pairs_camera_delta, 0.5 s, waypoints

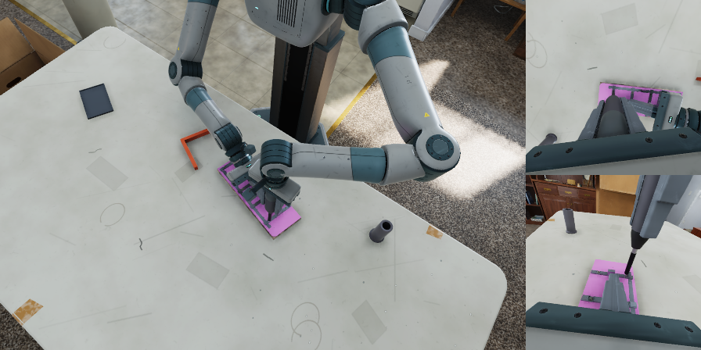R 27 101 1108, 52 85 12, -79 53 -32, 0. L 24 84 985, -2 47 88, -80 -54 26, 37. Base. Camera 1056, 3 -47 -88

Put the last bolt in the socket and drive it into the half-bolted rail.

R: position x=-1 y=+2 z=+8 rotation rx=+0.4 ry=-0.2 rz=+0.1 | L: position x=-2 y=+2 z=+5 grip=-37 | base forward=+0 left=+0 turn_left=+0.0
